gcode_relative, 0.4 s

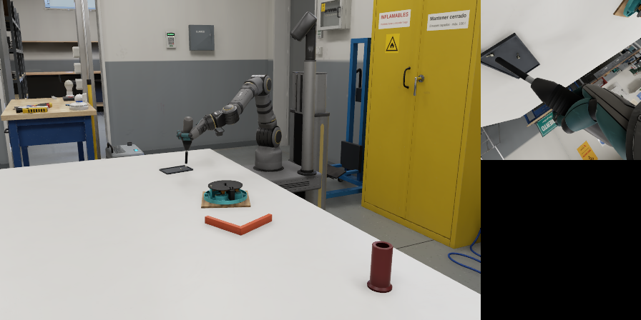R 552 194 149, 73 -68 -11, 60 71 -37, 0, tips 14 38 101, 17 43 102, 4 33 100. Base. Camera 992 1836 448, -38 -89 -23, -92 39 -1

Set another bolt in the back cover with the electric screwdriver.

G91 G1 X7.9 Y45.0 Z-27.7 A-22.1 B3.8 C0.4 S0.0
